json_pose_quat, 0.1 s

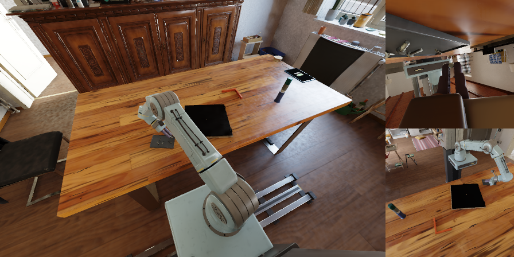R 546 91 45, -67 -46 -59, 57 -82 0, 8. Base. Camera 11 155 735, 59 -25 -77, -39 -92 0
{"arm": {"position": [0.546, 0.091, 0.045], "rotation": [0.134, 0.851, 0.264, -0.434], "gripper": 0.008}, "base": [0.000, 0.000, 0.000]}

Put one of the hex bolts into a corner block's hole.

{"arm": {"position": [0.552, 0.084, 0.055], "rotation": [0.127, 0.861, 0.268, -0.413], "gripper": 0.000}}
